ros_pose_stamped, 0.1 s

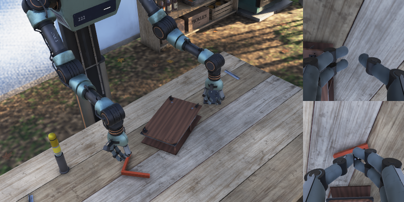R 590 -252 934, 0 1 -100, -93 -36 0, 0, tips 0 -8 146, 12 7 147, -12 7 147. L 560 334 874, 0 1 -100, 92 39 0, 16, tips 0 17 145, 12 -16 147, -12 -16 146. Base. Camera 1482 -705 2012, -63 45 -63, 63 77 -8
right_pose: {position: {x: 0.5902, y: -0.2518, z: 0.9337}, orientation: {x: -0.825, y: 0.566, z: 0.003, w: 0.002}}
right_gripper: {position: 0.0000}
right_thumb: {thumb_x: 0.0000, thumb_y: -0.0076, thumb_z: 0.1458}
right_index: {index_x: 0.0115, index_y: 0.0071, index_z: 0.1470}
right_middle: {middle_x: -0.0115, middle_y: 0.0072, middle_z: 0.1470}
left_pose: {position: {x: 0.5602, y: 0.3342, z: 0.8742}, orientation: {x: -0.552, y: -0.834, z: -0.003, w: 0.002}}
left_gripper: {position: 0.0160}
left_thumb: {thumb_x: 0.0000, thumb_y: 0.0169, thumb_z: 0.1452}
left_index: {index_x: 0.0115, index_y: -0.0164, index_z: 0.1471}
left_middle: {middle_x: -0.0115, middle_y: -0.0159, middle_z: 0.1463}
base: {forward: 0.0000, left: 0.0000, turn_left: 0.000}

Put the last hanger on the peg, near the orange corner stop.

right_pose: {position: {x: 0.5906, y: -0.2503, z: 0.9350}, orientation: {x: -0.825, y: 0.566, z: 0.002, w: 0.001}}
right_thumb: {thumb_x: 0.0000, thumb_y: -0.0040, thumb_z: 0.1446}
right_index: {index_x: 0.0115, index_y: 0.0038, index_z: 0.1458}
right_middle: {middle_x: -0.0115, middle_y: 0.0038, middle_z: 0.1458}
left_pose: {position: {x: 0.5602, y: 0.3357, z: 0.8735}, orientation: {x: -0.552, y: -0.834, z: -0.002, w: 0.001}}
left_gripper: {position: 0.0161}
left_thumb: {thumb_x: 0.0000, thumb_y: 0.0170, thumb_z: 0.1451}
left_index: {index_x: 0.0115, index_y: -0.0167, index_z: 0.1471}
left_middle: {middle_x: -0.0115, middle_y: -0.0160, middle_z: 0.1462}
base: {forward: 0.0000, left: 0.0302, turn_left: 0.000}
